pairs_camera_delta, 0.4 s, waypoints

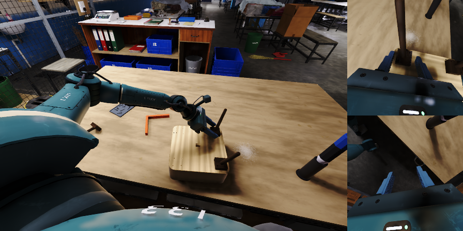R 463 194 251, 7 69 72, 72 -53 45, 60. L 173 62 620, 77 52 38, -9 67 -74, 56. Base. Head 34 42. Camera 564, 0 -74 -67

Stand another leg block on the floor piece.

R: position x=-3 y=-3 z=+10 rotation rx=+1.7 ry=-19.1 rz=-27.9 | L: position x=-38 y=-26 z=-22 rotation rx=+0.6 ry=-1.9 rz=+2.7 | base forward=+0 left=+0 turn_left=+0.0
